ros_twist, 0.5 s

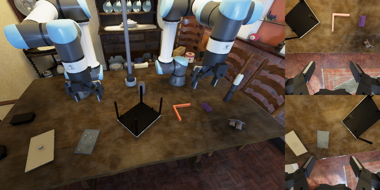R 505 -236 1069, -1 1 -100, 17 98 0, 85. L 575 259 1121, 0 0 -100, 0 100 0, 85. Camera 957 -89 1446, -74 15 -66, 20 98 0

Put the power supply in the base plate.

right_twist: {linear: {x: -0.084, y: -0.191, z: -0.086}, angular: {x: -0.01, y: 0.00, z: -0.50}}
right_gripper: {position: 0.085}
left_twist: {linear: {x: 0.000, y: 0.000, z: 0.000}, angular: {x: 0.00, y: 0.00, z: 0.00}}
left_gripper: {position: 0.085}
